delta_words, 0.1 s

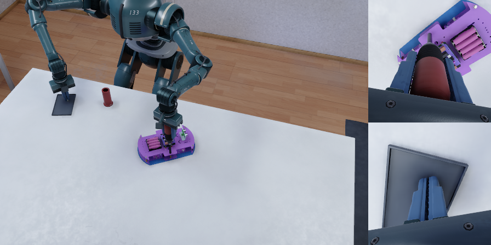R -594 1363 1398, 0 100 0, 87 0 49, 2. L -60 1209 1031, 2 100 -1, -83 2 55, 35. Base. Camera 1378, 0 74 67, 100 0 0

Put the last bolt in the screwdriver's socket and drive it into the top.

R down 1 tipaway 0 close 2 L left 1 down 6 tipaway 0 close 35 B500500500
